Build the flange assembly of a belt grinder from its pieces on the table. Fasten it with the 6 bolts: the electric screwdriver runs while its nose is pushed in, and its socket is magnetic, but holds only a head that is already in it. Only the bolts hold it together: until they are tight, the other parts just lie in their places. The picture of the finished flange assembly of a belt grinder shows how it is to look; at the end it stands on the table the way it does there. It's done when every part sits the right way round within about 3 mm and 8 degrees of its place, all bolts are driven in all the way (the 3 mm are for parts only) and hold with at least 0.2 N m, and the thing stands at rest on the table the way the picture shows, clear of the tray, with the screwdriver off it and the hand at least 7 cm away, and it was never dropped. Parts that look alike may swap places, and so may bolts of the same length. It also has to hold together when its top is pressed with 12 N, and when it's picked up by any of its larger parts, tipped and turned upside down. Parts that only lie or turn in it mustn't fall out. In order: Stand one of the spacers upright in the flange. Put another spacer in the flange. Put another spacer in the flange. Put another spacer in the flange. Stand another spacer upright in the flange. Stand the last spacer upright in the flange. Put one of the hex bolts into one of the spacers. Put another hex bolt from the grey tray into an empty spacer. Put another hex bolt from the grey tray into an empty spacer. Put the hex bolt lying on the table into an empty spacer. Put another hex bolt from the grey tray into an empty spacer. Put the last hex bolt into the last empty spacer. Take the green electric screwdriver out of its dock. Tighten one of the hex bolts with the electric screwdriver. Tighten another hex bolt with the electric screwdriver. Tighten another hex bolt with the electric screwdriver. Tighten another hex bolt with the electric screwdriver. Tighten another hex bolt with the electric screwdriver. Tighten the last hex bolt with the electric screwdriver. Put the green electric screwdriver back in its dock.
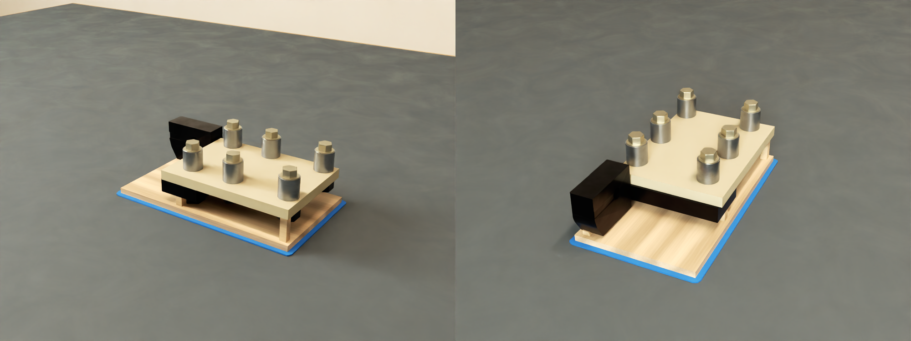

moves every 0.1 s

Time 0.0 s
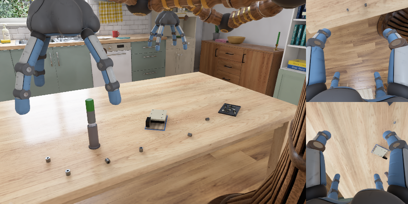C522 R519547569500600500452500412196t500390679i609500679m500609679r391500679e610518599 L459539360500600500548500588195t500610679i610500679m500390679r390500679e491492456

R501499499 L501500499
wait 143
B496505496
B489513488
B480523479
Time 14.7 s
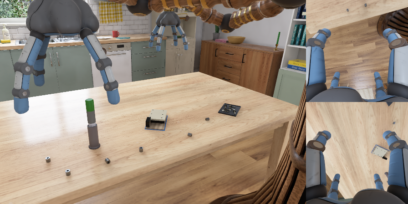C522 R521547569500600500450500413196t500390679i609500679m500609679r391500679e613518596 L458539361500600500550500587195t500610679i610500679m500390679r390500679e492492455

B473533472
B467541466
B463545462
B461547460
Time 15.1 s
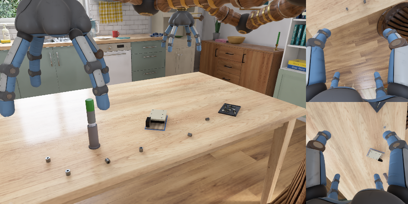C522 R539546556500600500442500419196t500390679i609500679m500609679r391500679e633518576 L455539355500600500558500582195t500610679i610500679m500390679r390500679e497492447

B461548459
B463546460
B467541464
B472534470
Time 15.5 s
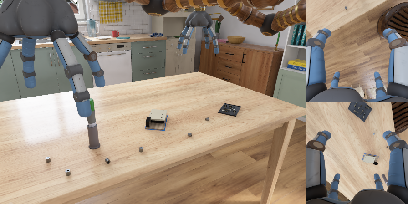C522 R558546541500600500433500426196t500390679i609500679m500609679r391500679e653518549 L451539351500600500567500574195t500610679i610500679m500390679r390500679e504492437

B479526478
B487516486
B495506494
hold
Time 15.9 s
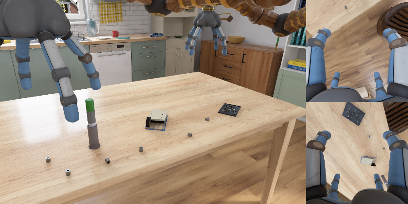C522 R565546534500600500429500429196t500390679i609500679m500609679r391500679e660518538 L449539350500600500571500571195t500610679i610500679m500390679r390500679e506492433

hold
L502498499
hold
hold
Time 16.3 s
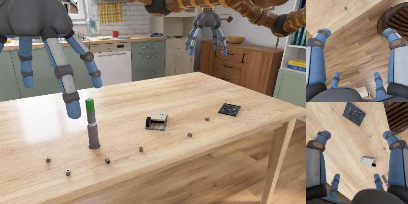C522 R565547535500600500429500429196t500390679i609500679m500609679r391500679e661518538 L449539351500600500571500571195t500610679i610500679m500390679r390500679e506492433

hold
hold
hold
hold
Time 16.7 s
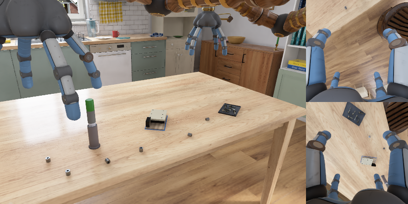C522 R565547535500600500429500429196t500390679i609500679m500609679r391500679e660518538 L449539350500600500570500571195t500610679i610500679m500390679r390500679e506492433

hold
hold
hold
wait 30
R501500499
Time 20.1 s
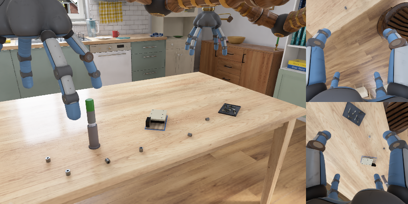C522 R565547535500600500429500429196t500390679i609500679m500609679r391500679e661518538 L449539350500600500570500571195t500610679i610500679m500390679r390500679e506492433

Re500496498 L501500499e502498501
hold
Re501493497 Le503495501
Re501493496 L500501499e503494501
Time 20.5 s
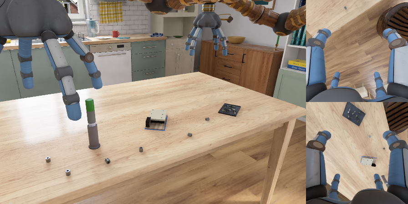C522 R565547535500600500429500429196t500390679i609500679m500609679r391500679e662516537 L449539350500600500570500571195t500610679i610500679m500390679r390500679e507491433

R500499499e501490496 L500500499
Re501492496 Le504494501
Re501491496 Le504492501
Re502489496 Le504491501
